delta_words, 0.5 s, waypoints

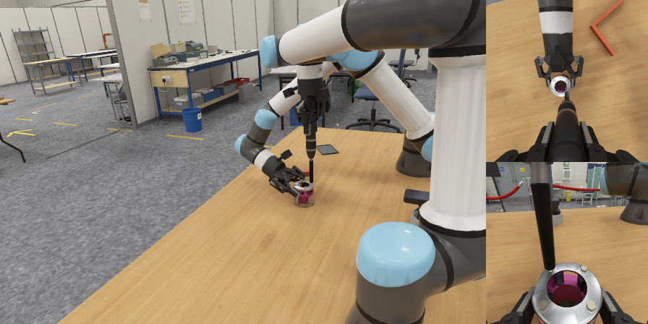R 156 536 1011, 67 41 -62, -68 0 -74, 68. L 187 313 1005, 1 100 0, 70 -1 72, 31. Camera 586, -3 38 92, 100 8 0

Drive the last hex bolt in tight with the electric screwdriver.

R close 10 L down 4 tipaway 0 close 30
